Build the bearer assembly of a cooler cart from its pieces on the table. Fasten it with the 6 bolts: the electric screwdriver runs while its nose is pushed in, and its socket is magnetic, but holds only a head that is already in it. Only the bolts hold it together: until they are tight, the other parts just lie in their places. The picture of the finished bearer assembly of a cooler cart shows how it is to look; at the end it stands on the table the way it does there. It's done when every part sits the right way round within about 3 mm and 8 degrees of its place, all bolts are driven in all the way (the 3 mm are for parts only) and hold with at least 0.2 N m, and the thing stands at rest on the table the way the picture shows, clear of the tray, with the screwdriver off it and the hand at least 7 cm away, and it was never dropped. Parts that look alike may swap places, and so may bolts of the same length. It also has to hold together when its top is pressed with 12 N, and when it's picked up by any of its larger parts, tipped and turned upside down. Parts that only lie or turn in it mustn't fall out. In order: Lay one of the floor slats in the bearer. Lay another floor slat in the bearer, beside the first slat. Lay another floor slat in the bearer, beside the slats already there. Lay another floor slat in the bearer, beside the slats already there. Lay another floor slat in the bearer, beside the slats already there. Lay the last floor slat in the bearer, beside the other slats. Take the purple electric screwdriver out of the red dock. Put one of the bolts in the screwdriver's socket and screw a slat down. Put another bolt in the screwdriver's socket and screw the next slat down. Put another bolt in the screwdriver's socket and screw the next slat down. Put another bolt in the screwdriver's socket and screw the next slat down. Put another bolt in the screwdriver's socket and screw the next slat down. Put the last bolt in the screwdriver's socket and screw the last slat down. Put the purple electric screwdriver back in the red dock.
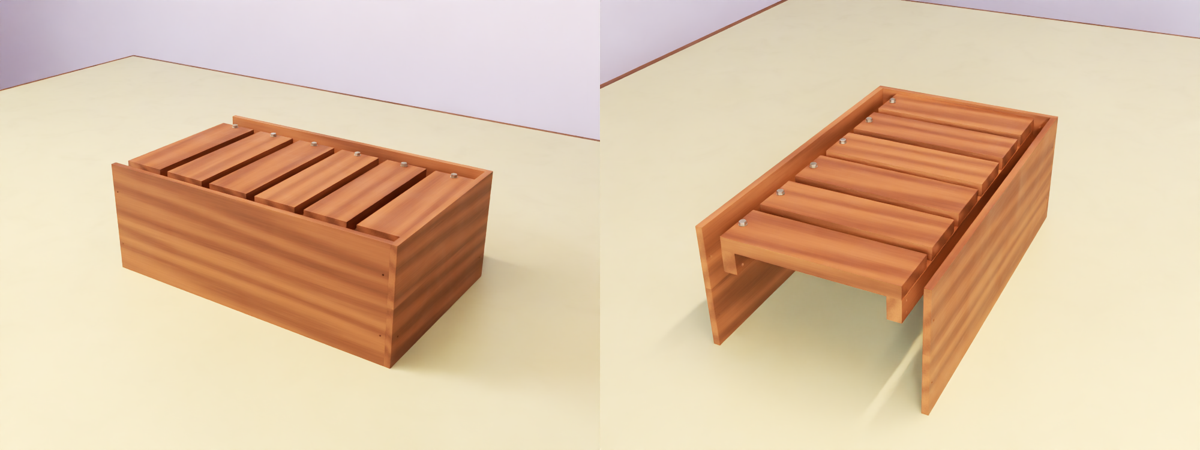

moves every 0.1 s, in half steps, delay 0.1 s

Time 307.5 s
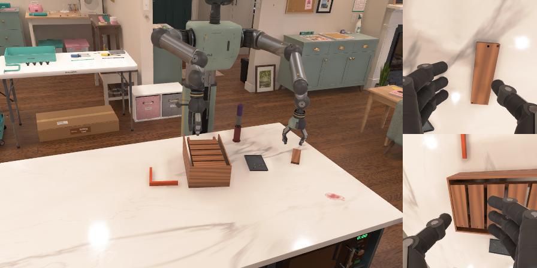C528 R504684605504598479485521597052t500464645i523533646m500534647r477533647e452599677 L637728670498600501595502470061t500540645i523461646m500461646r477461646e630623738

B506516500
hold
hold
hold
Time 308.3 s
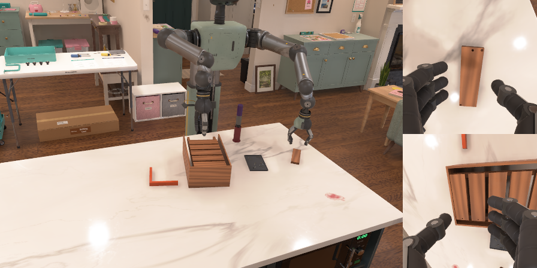C528 R509685605505598479485521597052t500464645i523533646m500534647r477533647e461599677 L643727670498600501595502470061t500540645i523461646m500461646r477461646e638623738

hold
hold
hold
hold
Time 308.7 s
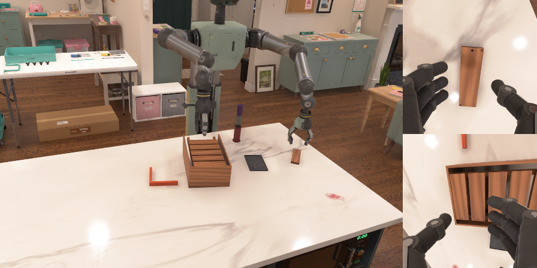C528 R509685605505598479485521597052t500464645i523533646m500534647r477533647e461599677 L643727670498600501595502470061t500540645i523461646m500461646r477461646e638623738

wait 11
L501500504
L501506504
L502516507
L502524507
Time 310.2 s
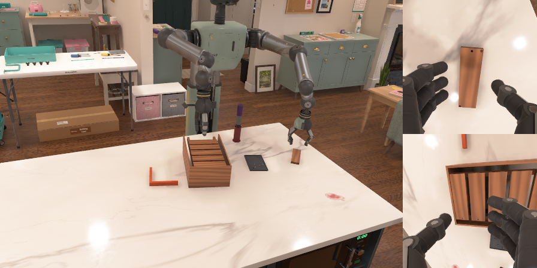C528 R509685605505598479485521597052t500464645i523533646m500534647r477533647e461599677 L643729670498600501595502470061t500540645i523461646m500461646r477461646e638624738

L502524507498498501500
L500520506
L498512506
L499504504
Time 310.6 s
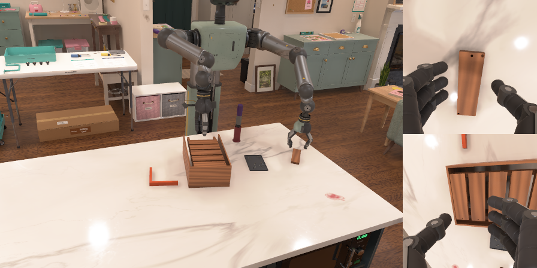C528 R509685605505598479485521597052t500464645i523533646m500534647r477533647e461599677 L643734671498600500596502471061t500540645i523461646m500461646r477461646e639627738

hold
hold
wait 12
L499502504t500498500i500503500m500503500r500503500
L499510504t500496499i500502500m500502500r500502500
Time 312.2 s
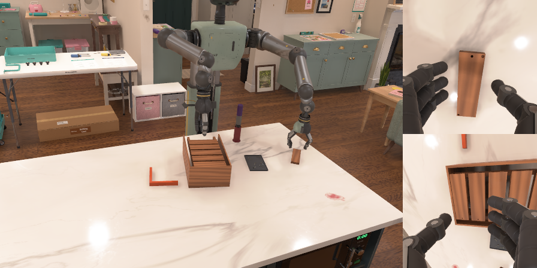C528 R509685605505598479485521597052t500464645i523533646m500534647r477533647e461599677 L643734671498600500596502471061t500540645i523461646m500461646r477461646e638627738

L501520504501502498500t500492499i500504500m500504500r500504500
L499530504t500488499i500506500m500506500r500506500
L499534502t500501500i500501500m500501500r500501500
L499530504t500504501
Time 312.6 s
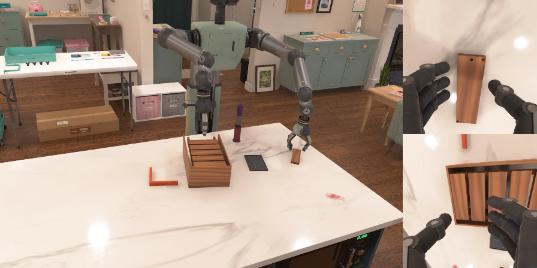C528 R509685605505598479485521597052t500464645i523533646m500534647r477533647e461599677 L643740671498600500595502470049t500532644i523466646m500466646r477466646e636632737

L499520504
L499510504
L499504504
hold
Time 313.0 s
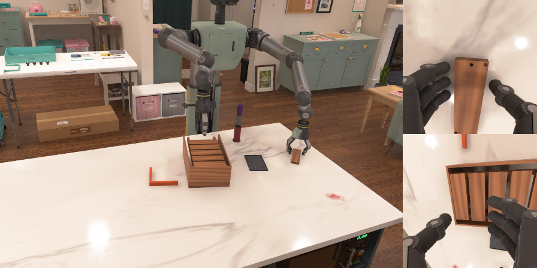C528 R509685605505598479485521597052t500464645i523533646m500534647r477533647e461599677 L643744671499600500595501470055t500537645i523464646m500465646r477465646e635634737

hold
Lt500498500i500501500m500501500r500501500
Lt500495500i500505500m500505500r500505500
Lt500491500i500508500m500508500r500508500
Lt500488500i500511500m500511500r500511500
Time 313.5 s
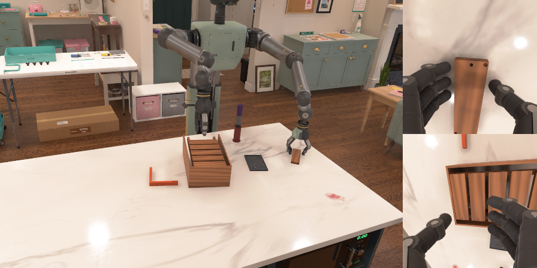C528 R509685605505598479485521597052t500464645i523533646m500534647r477533647e461599677 L643744671499600500595501470051t500536645i523467646m500467646r477467646e634634736

Lt500497499i500501500m500501500r500500501
Lt500494499i500501500m500501500r500501500
Lt500491497i500502499m500503499r500503499
Lt500489498i500504499r500505499
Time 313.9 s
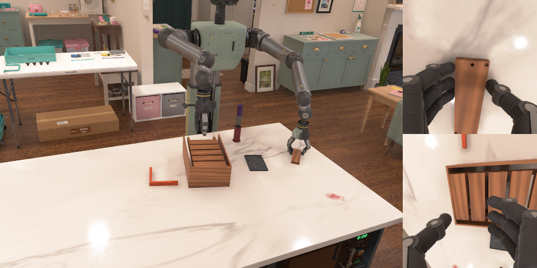C528 R509685605505598479485521597052t500464645i523533646m500534647r477533647e461599677 L643744671499600500595501470042t500531645i523471646m500471646r477471647e634634736

Lt500489498i500506499m500506499r500506499
Lt500490498
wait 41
R500498506501502498500t500498500i500503500m500502500r500503500 L498498506
R497494516502508492500t500495500i500506500m500505500r500506500 L498490506
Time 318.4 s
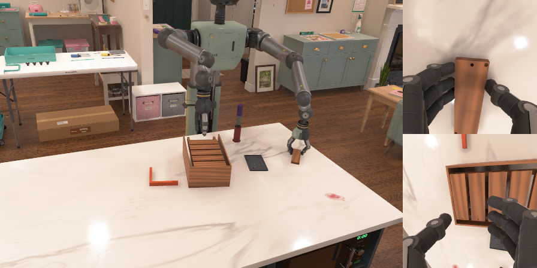C528 R509685605505598479485521597052t500464645i523533646m500534647r477533647e461599677 L643744671499600500595501470039t500529644i523472646m500472646r477472646e634634736

R495492532508516481500r500505500 L498478506499502502500
R495488553516524469500 L498460506496508505500
R495486574524534461500 L496444505492518512500
R501486588532542455500 L494430505487530521500
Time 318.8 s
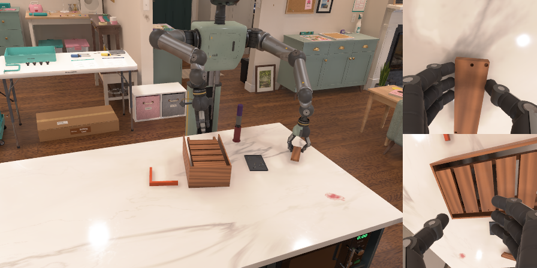C528 R509683615522597487507511599061t500460645i523539646m500539647r477538647e445602681 L643736671494600498593504464039t500529644i523472646m500472646r477472646e640628740

R509486597538546451500 L489422503481542528500
R517488597544546451500 L482416503474550532500
R523490597550544452500 L476414503469554534500
R529494597556540454500 L468414503462556535500
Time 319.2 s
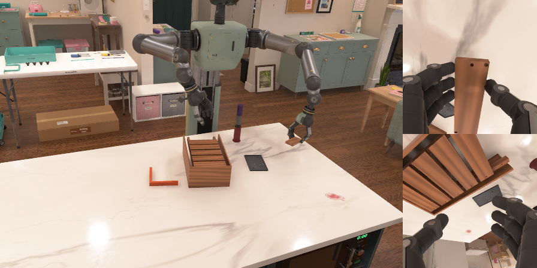C528 R512680633549587501536479591061t500460645i523539646m500539647r477539647e429609688 L639721671473596488576513436039t500529644i523472646m500472646r477472646e649621748

R535496592559536457500e449542539 L460420502459554533500e536480548
R541500587562532460500 L455426503455550530500
R546504583563528463500 L449432503452548529500
R553508581569524464500 L439438501446546528500
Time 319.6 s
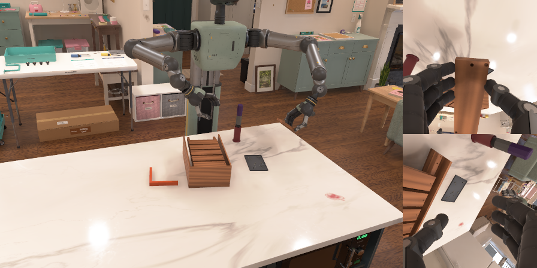C528 R520679653575564518543433560061t500460645i523539646m500539647r477539647e416619697 L629704671446580476542501409039t500529644i523472646m500472646r477472646e658616761

R561508575573520466500 L432444498442542526500
R572510566574516468500 L423450498438538525500
R581514551576510471500 L419460499436534525500
R585518530573504474500 L417468498432530523500
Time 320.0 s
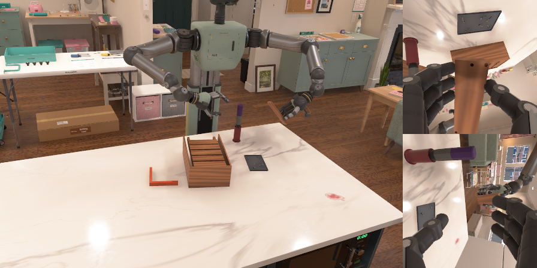C528 R535680668590531532530405509061t500460645i523539646m500539647r477539647e414629700 L613691670424555466515465408039t500529644i523472646m500472646r477472646e663621770

R582520512561502479500e567578466 L417478498433524522500
R581518510547500483500 L413490499429520520500
R574512512531500488500 L412500501429516520500
R564506517514500494500 L418508500436510518500
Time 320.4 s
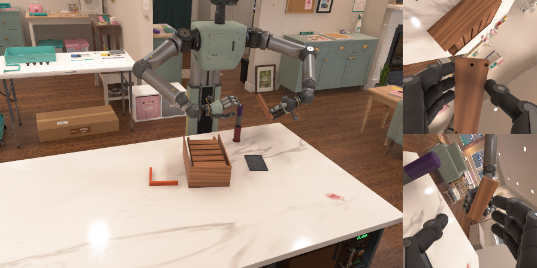C528 R552684671592503539516406469061t500460645i523539646m500539647r477539647e427645693 L595687669411523461509425435039t500529644i523472646m500472646r477472646e664633773

R552502520505500497500 L431512500447504515500
R537500515 L451512502464502510500
R520500510 L474510503479500506500
hold
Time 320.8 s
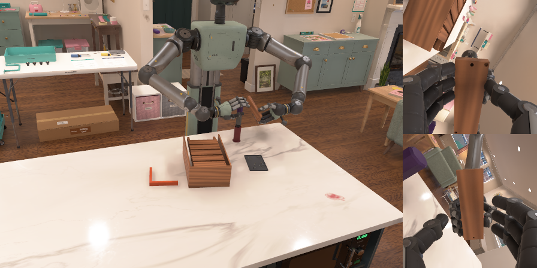C528 R563684674592500539515408465061t500460645i523539646m500539647r477539647e434651691 L582689669408502460514408464039t500529644i523472646m500472646r477472646e659647770

hold
hold
R499498502
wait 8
Lm500506499
hold
hold
hold
hold
hold
hold
R501498502t500503500i500498500m500498500r500498500
R507498506i500499500m500499500r500499500
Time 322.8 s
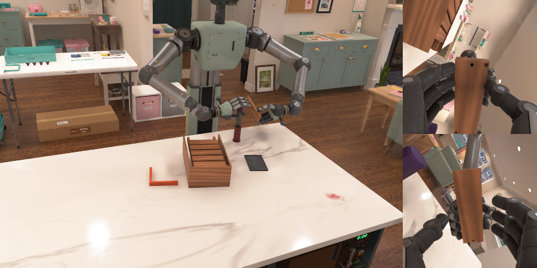C528 R563684674592500539515407465061t500460645i523539646m500539647r477539647e435651691 L581689669408500460515407465039t500529644i523472646m500472646r477472646e658649770

R514496510t500506499i500497500m500497500r500497500
R525496514t500510498i500494500m500494499r500494499
R533496516t500499500i500499500m500499500r500499500
R529498515t500497500i500500501
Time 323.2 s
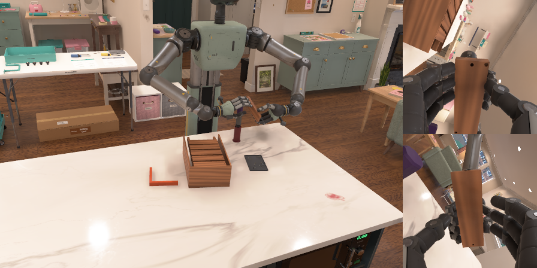C528 R566684675592500539515407465053t500465644i523536646m500536647r477536646e436652690 L581689669408500460515407465039t500529644i523472646m500472646r477472646e658649770

R519498512t500496501
R510498507m500501500e511496491
hold
R499498502 L498498501
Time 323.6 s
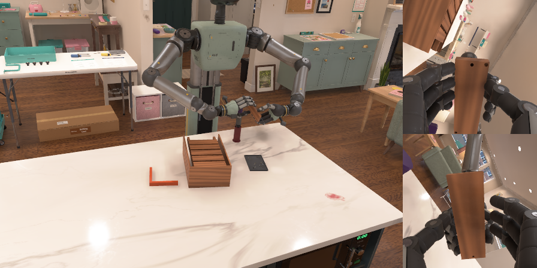C528 R571684677592500539515407465056t500463645i523536647m500536647r477536646e439653689 L581689669408500460515407465039t500529644i523472646m500472646r477472646e658649770

Ri500500499
Rt500502500i500497499m500497500r500498500
Rt500506500i500494500m500494500r500494500
Rt500509500i500491500m500491500r500491500
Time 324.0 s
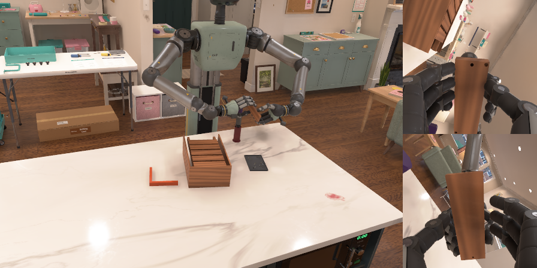C528 R571684677592500539515407465056t500463645i523536646m500536647r477536647e439653689 L581689669408500460515407465039t500529644i523472646m500472646r477472646e658649770

Rt500511500i500489500m500489500r500489500
Rt500503500i500499500m500498500r500499500
Rt500505498i500499499m500499499r500499499
Rt500510497i500497499m500497499r500497499
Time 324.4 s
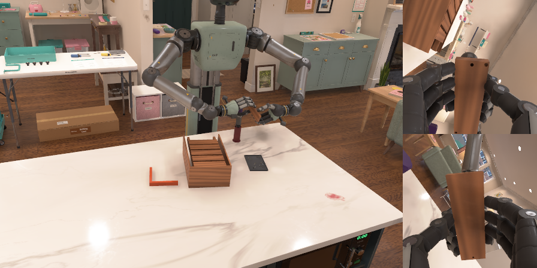C528 R571684677592500539515407465041t500469645i523528647m500528647r477528647e439653689 L581689669408500460515407465039t500529644i523472646m500472646r477472646e658649770

hold
Rt500511498i500494499m500494499r500494499
hold
Rm500494499
hold
hold
hold
Rt500511497
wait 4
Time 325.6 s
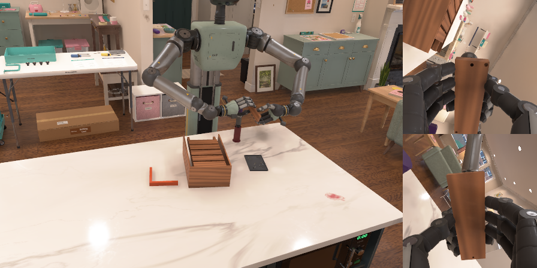C528 R571684677592500539515407465039t500471645i523528646m500528646r477528646e439653689 L581689669408500460515408465040t500530645i523472646m500472646r477472646e658649770

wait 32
Lt500495499i500503499m500503499r500503499
Lt500499500i500501500m500501500r500501500
Lt500501500i500499500m500499500r500499500
Lm500499500
Lt500501500i500498500m500498500r500498500
hold
Lt500505500i500495500m500495500r500495500
Lt500509500i500493500m500492500r500492500
Lt500507500i500493500
hold
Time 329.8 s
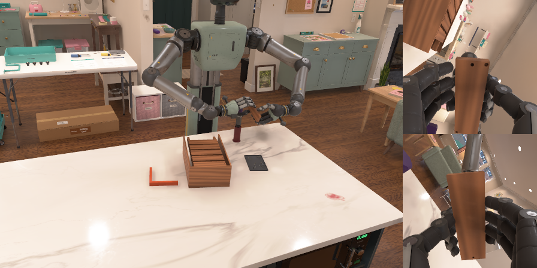C528 R571684677592500539515407465039t500471645i523528646m500528646r477528646e439653689 L581689669408500460515408465050t500535645i523467646m500467646r477467647e658649770

hold
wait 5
L501498502
L503498505
R498498501 L510498507
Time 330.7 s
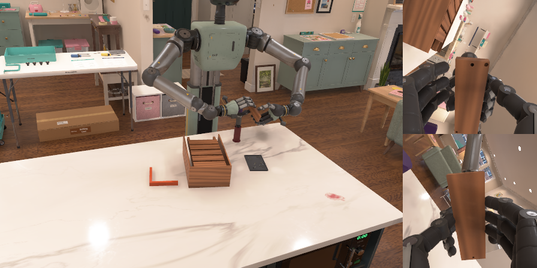C528 R571684677592500539515407465039t500471645i523528646m500528646r477528646e439653689 L581689669408500460515407465058t500539645i523463646m500463646r477463646e658649770

R492498500 L523498513
R481496494495500503500 L538496518502500492500
R467494490488500505500 L546490522505502483500
R453488488475502507500 L538478518510502467500e527416508
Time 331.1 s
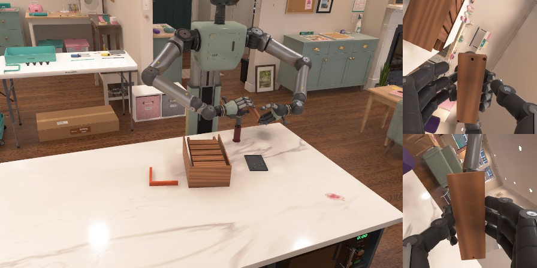C528 R569684677592501539516407466039t500471645i523528646m500528647r477528646e438651689 L586689671408502460513407464058t500539645i523463646m500463646r477463646e660647773

R440486484459502511500 L526472512517502451500
R432482482445500517500 L508466507520502439500
R428486482437498521500 L499464502523502430500
R426488482430494523500 L496460499525504424500
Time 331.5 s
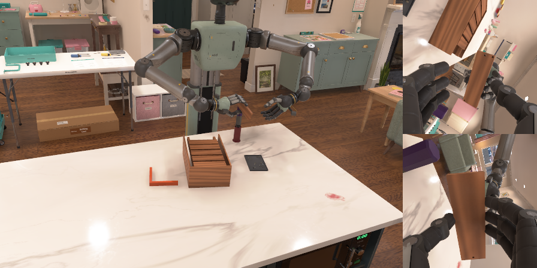C528 R558682673592520535523403493039t500471645i523528646m500528647r477528646e428639691 L592685674414536463483413454058t500539645i523463646m500463646r477463646e665625774

R426494482429490527500 L496462501527506425500e444356429
R429498479433486530500 L494464500529506425500
R431502479436480531500 L492464498529506423500
R430506481435476535500 L490464497529506425500
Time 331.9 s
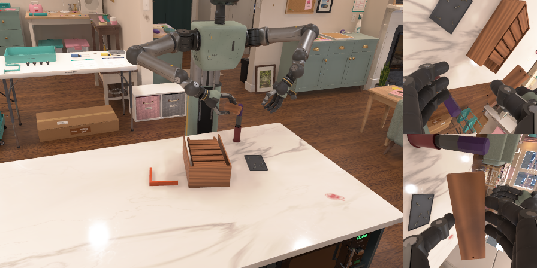C528 R541682668583551522539419543039t500471645i523528646m500528647r477528646e418626695 L592678674446581477441444442059t500539645i523463646m500463646r477463646e655595761

R430512481439472536500 L490468497527504433500
R436518485443468537500 L492474500522504448500
R442522485446466540500 L491484502515504465500
R448528486449464543500 L495492503508502480500
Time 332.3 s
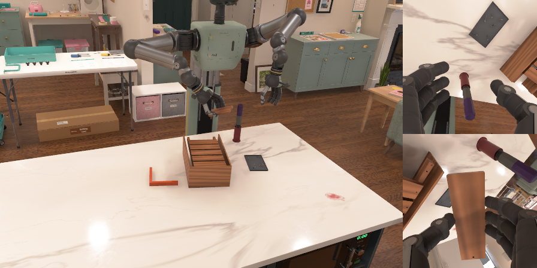C528 R524686663560580505540464584039t500471645i523528646m500528647r477528646e416618697 L592672673494600497422493438059t500539645i523463646m500463646r477463646e623574743

R453532488455462545500
R459540490459462546500e536480471 L501500502501500498500
R462548493463460547500 Le489500495
R466554494467460547500
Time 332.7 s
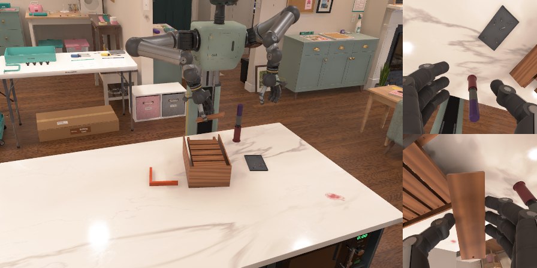C528 R514693659536593491522501598039t500471645i523528646m500528647r477528646e420615694 L592671673500600499422499438059t500539645i523463646m500463646r477463646e620574742

R474558496475464543500
R484560499481472536500
R492552500488480526500
R498540501493490515500
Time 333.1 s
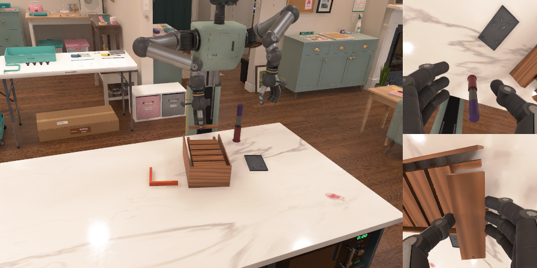C528 R506706657510597478492523597039t500471645i523528646m500528647r477528646e431614686 L592671673500600499421500438059t500539645i523463646m500463646r477463646e619573741

R501524502
R501512504
hold
R501500502500500500500
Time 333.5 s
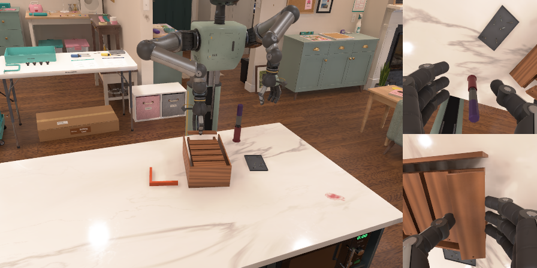C528 R506712657505597476486525596039t500471645i523528646m500528647r477528646e435616684 L592671673500600499421499438059t500539645i523463646m500463646r477463646e619573741

hold
hold
hold
hold
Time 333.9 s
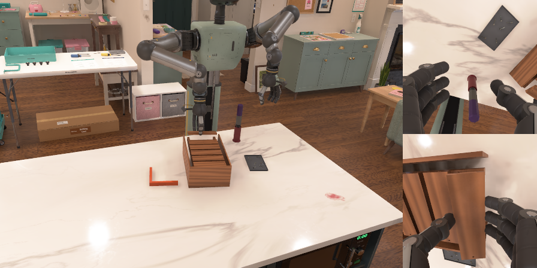C528 R506712657505597476486525596039t500471645i523528646m500528647r477528646e435616684 L592671673500600499421499438059t500539645i523463646m500463646r477463646e619573741

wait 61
Rr500494499
R501498502
R501502502
R500508500502500501500
R498512499
R500512500502500499500
R500510500502498499500
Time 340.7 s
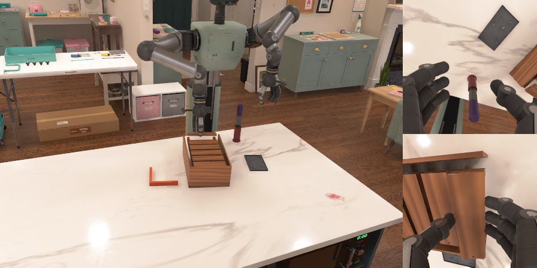C528 R506714657505597477486524596039t500471645i523528646m500528647r477528646e435617684 L592671673500600499421499438059t500539645i523463646m500463646r477463646e619573741

R500508500
R502506501502500501500 L501498504
hold
R501498502
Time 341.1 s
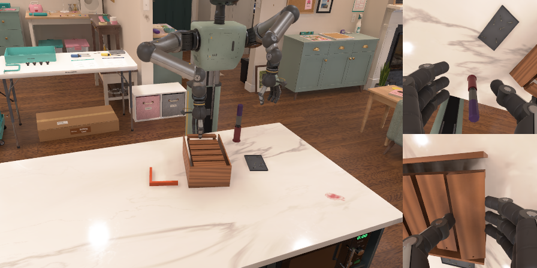C528 R506717656505598479485522596039t500471645i523528646m500528647r477528646e435618683 L592671673500600499421499438059t500539645i523463646m500463646r477463646e619573741

hold
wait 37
Rt500506499i500497500m500496499r500497499
Rt500501500i500499500m500499500r500499500
Rt500499500i500501500m500501500r500501500
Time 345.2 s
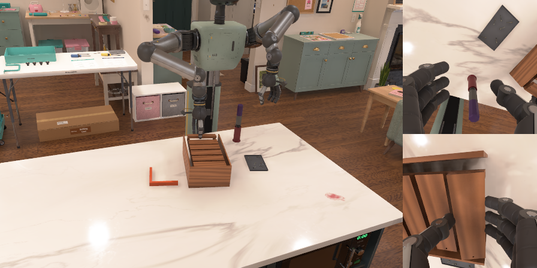C528 R506717656505598479485522597039t500471645i523528646m500528647r477528646e435618683 L592671673500600499421499438059t500539645i523463646m500463646r477463646e619573741

hold
Rt500499500i500501500m500501500r500501500
Ri500501500m500502500r500501500
Rt500496500i500504500m500505500r500505500
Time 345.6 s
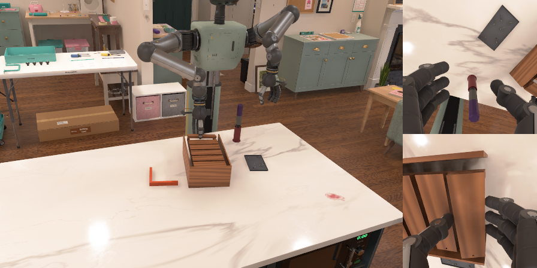C528 R506717656505598479485522597042t500469645i523529647m500529647r477529647e435618683 L592671673500600499421499438059t500539645i523463646m500463646r477463646e619573741

Rt500495500i500505500
hold
hold
Rt500499500
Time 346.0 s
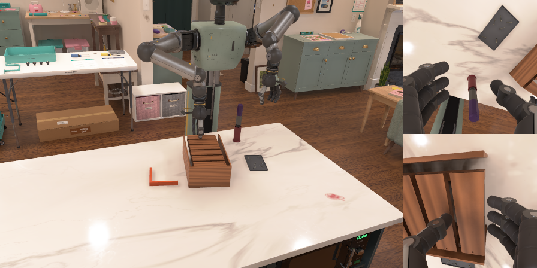C528 R506717656505598479485522597051t500465645i523533647m500533647r477533646e435618683 L592671673500600499421499438059t500539645i523463646m500463646r477463646e619573741

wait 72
R499492502
R499482502t500498500i500502500m500502500r500502500
R503466503
R510452509500496500500t500498500m500502500
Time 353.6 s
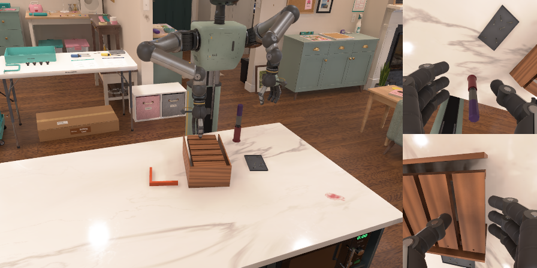C528 R506714656505598479485522597053t500464645i523534647m500534647r477534646e435618684 L592671673500600499421499438059t500539645i523463646m500463646r477463646e619573741

R516436515501494502500e512466495
R523422520505492504500e523442492
R536418527505488504500e538420493
R544422534505484504500e549410496
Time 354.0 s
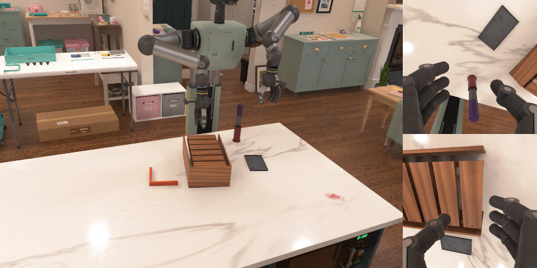C528 R511698660505598482479519596055t500463645i523535646m500536647r477535646e439605683 L592671673500600499421500438059t500539645i523463646m500463646r477463646e619572741

R552428541507484506500e559412497
R559436547507484506500e568426497
R566446551507484504500
R571456555508484502500e573450499
